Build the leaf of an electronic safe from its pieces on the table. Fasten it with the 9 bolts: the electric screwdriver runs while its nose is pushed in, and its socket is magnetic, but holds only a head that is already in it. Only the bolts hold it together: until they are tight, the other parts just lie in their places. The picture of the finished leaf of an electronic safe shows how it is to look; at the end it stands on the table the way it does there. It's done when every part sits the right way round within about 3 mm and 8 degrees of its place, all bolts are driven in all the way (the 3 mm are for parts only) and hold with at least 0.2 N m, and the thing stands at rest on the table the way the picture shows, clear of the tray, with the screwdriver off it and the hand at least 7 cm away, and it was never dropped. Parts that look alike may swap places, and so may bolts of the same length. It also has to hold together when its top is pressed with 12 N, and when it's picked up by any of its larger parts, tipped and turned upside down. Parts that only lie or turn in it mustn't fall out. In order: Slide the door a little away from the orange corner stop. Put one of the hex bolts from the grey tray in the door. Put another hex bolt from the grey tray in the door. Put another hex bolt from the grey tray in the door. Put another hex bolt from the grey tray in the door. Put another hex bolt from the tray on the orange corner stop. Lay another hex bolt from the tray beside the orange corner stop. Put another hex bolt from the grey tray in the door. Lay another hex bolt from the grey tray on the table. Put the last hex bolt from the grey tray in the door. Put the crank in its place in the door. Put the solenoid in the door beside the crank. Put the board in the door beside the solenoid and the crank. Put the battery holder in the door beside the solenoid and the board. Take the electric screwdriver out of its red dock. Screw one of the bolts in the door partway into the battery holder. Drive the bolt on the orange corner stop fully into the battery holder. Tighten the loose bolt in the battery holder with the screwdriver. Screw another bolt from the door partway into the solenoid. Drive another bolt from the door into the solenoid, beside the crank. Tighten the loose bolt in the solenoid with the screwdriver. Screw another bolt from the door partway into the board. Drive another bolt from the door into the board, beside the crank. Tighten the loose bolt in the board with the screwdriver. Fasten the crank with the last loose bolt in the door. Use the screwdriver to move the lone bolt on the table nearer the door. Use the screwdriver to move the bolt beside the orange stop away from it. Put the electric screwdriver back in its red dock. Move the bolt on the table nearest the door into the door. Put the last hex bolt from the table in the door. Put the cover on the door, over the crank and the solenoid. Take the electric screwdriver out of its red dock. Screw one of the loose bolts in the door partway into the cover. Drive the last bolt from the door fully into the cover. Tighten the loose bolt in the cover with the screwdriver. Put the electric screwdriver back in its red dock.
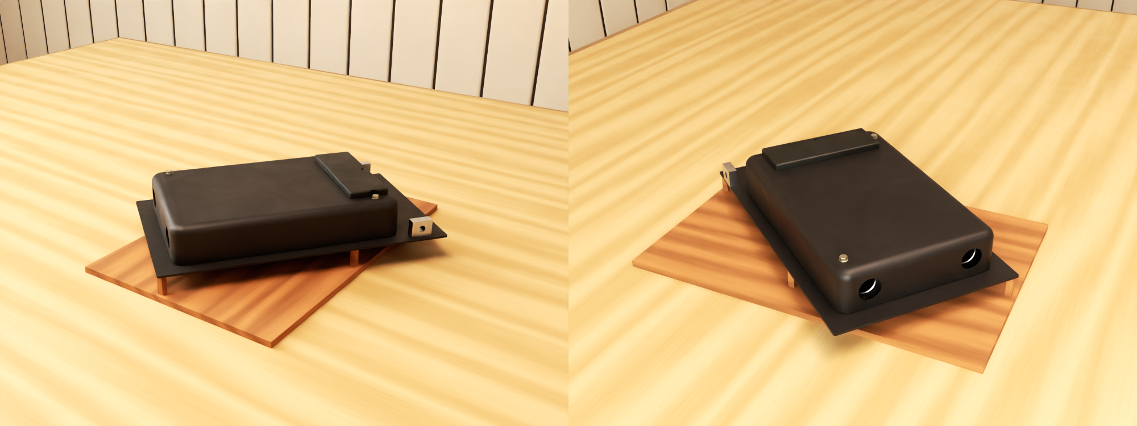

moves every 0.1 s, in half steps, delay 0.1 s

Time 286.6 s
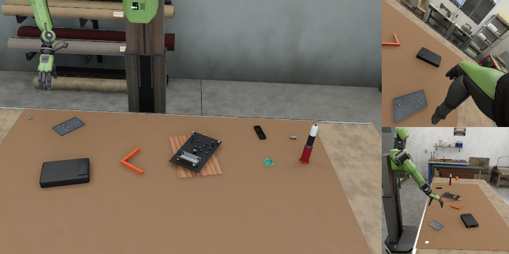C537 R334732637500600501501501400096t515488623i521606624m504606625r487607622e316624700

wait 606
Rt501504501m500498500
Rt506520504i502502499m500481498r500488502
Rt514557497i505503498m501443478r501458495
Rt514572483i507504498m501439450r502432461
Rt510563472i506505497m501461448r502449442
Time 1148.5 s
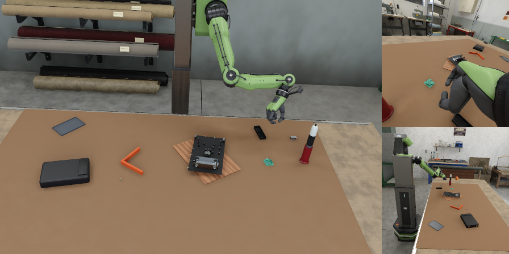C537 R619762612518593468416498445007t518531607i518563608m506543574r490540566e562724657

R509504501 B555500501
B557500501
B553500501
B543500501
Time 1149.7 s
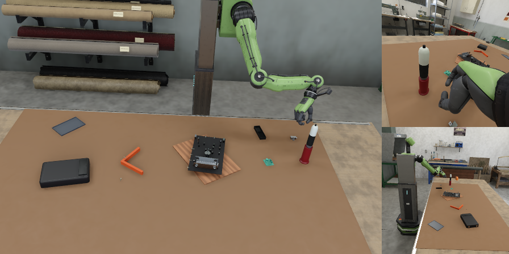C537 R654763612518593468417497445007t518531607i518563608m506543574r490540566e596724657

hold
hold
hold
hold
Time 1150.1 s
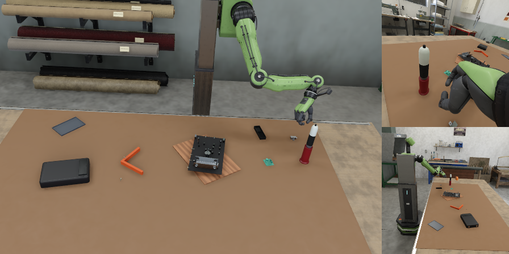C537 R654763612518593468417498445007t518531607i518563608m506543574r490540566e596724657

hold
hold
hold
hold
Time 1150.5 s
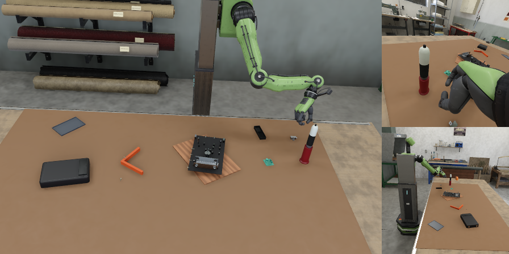C537 R654763612518593468417497445007t518531607i518563608m506543574r490540566e596724657

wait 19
R500506500
R500514500e500514500
R500518500
R500512500
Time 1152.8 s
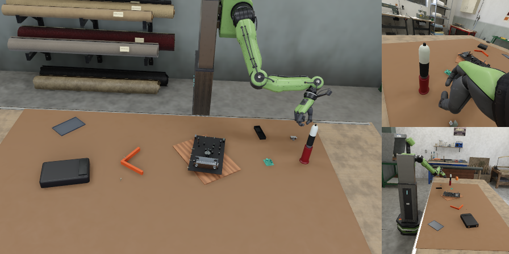C537 R654765612518593468417498445007t518531607i518563608m506543574r490540566e596725657

hold
hold
hold
hold
hold
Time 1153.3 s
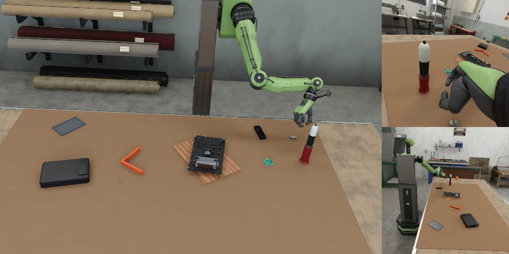C537 R654766612518593469417498445007t518531607i518563608m506543574r490540566e596726657

R499500502500498500500
R497512505501488503500
R495526511503476507500
R493534515504468509500
R495534516504464509500
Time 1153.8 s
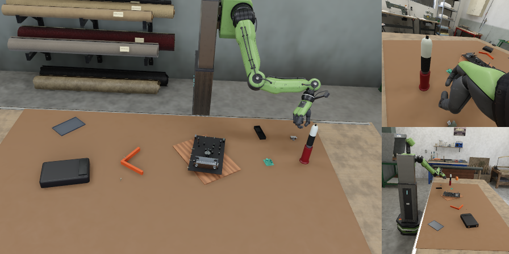C537 R653770614519594473425496433007t518531607i518563608m506543574r490540566e591728657

R493532515504464509500
R493530515504466509500
R493528519504466509500
R492528521504466509500
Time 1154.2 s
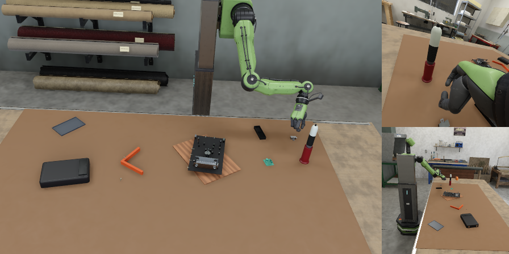C537 R652776617518596479442493419007t518531607i518563608m506543574r490540566e585729657

R490530522504466509500
R489530524505466508500
R488528526505466508500
R487526527504466509500
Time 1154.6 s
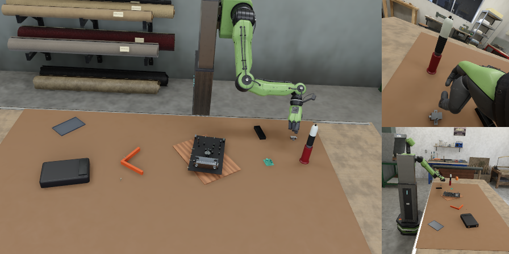C537 R650782622517598486464492407007t518531607i518563608m506543574r490540566e578730657

R485526531504464509500
R485524535504466509500
R483522534505468508500
R485520531503472507500
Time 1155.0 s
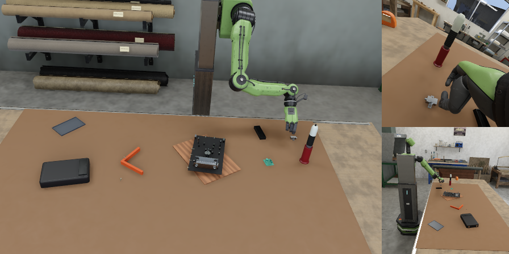C537 R647787629513599492489493401007t518531607i518563608m506543574r490540566e570730657

R490512520502482504500
R497506508
hold
hold
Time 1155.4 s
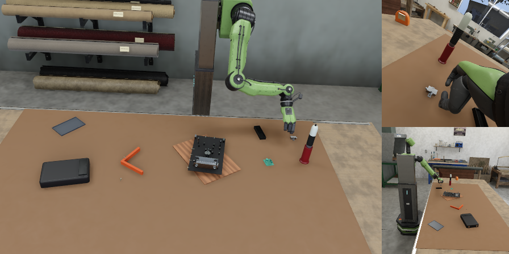C537 R645789632511599494500494400007t518531607i518563608m506543574r490540566e566730657

hold
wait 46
R504502500
R514510497502500501500
R524518496504500500500
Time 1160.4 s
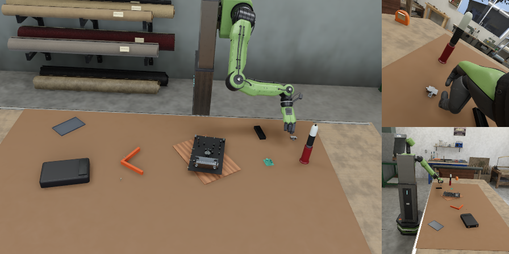C537 R645789632511599495499495400007t518531607i518563608m506543574r490540566e566730657

R529524495504500500500
R527526496504498500500
R517526496504498500500
R507524500504500500500
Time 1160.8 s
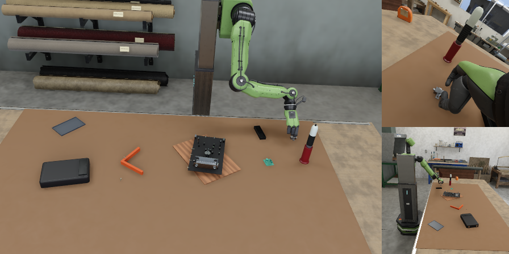C537 R650794631510599498500498400007t518531607i518563608m506543574r490540566e571733661

R502522501
R500514500503500499500
R500508500
hold
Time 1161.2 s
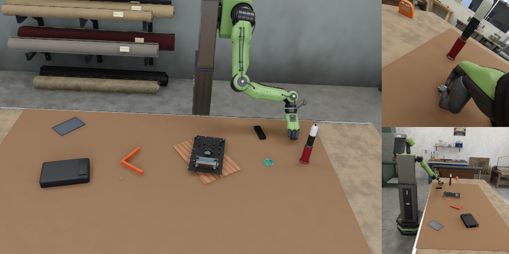C537 R651798631510600501500501400007t518531607i518563608m506543574r490540566e573735663

hold
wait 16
R500502500
R500506500500498500500
R500508500501498498500
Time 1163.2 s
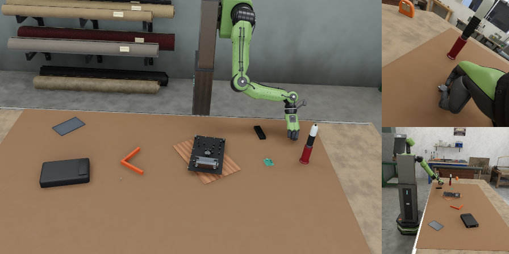C537 R651799631510599501500501400007t518531607i518563608m506543574r490540566e573735663

R500508500
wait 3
R500500500
hold
Rt500504499i500497500
Rt500505499i500495500
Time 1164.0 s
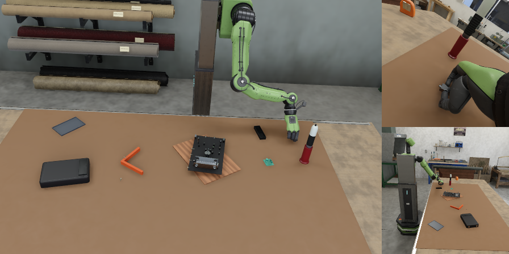C537 R651800631511599502501502400007t518531607i518563608m506543574r490540566e573735663

Rt500505500
Rt500501500
Rt501505497i502493496m500501499r500500499
Rt502513492i503486491m501500497r500500497
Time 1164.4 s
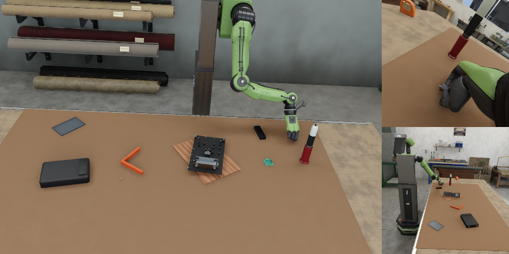C537 R651800631511599502501502400002t517535607i518560608m506543574r490540566e573735663

Rt502518488i504482487
Rt502517489i503483488m500500497r500500497
Rt502517490i503482489m500500497r500500497
Rt502516491i503483490m500500497
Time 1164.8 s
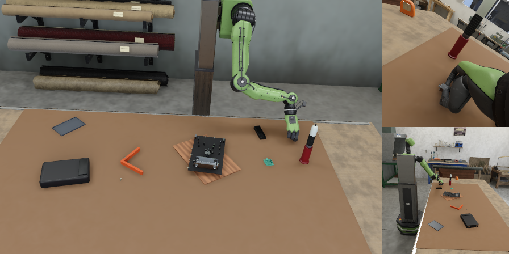C537 R651800631511599502501501400001t518535606i518559608m506543570r490541562e573735663

Rt502515491i503484490m500500497r500500497
Rt502514492i503485491m500500497
Rt502512493i502486492m500500497r500501497
R502494501i502487492m500500497
